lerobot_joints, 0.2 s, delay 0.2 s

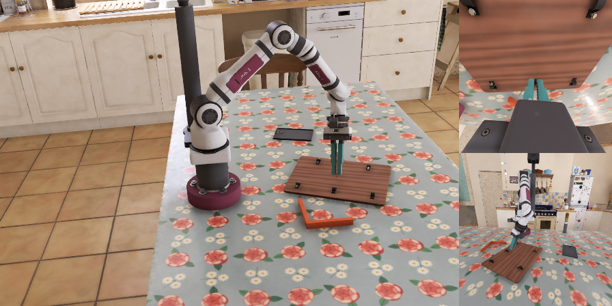R joints -14 45 98 -45 61 -44, 390 3 54, -8 -40 -91, 89 -45 11, 6. Camera 45 -1306 819, 1 89 -46, 100 -4 -7
{"j1.pos": -13.8, "j2.pos": 44.8, "j3.pos": 98.5, "j4.pos": -44.7, "j5.pos": 60.6, "j6.pos": -43.6, "grip.pos": 8}

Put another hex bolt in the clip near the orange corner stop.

{"j1.pos": -9.5, "j2.pos": 47.3, "j3.pos": 97.7, "j4.pos": -41.2, "j5.pos": 59.4, "j6.pos": -54.4, "grip.pos": 0}
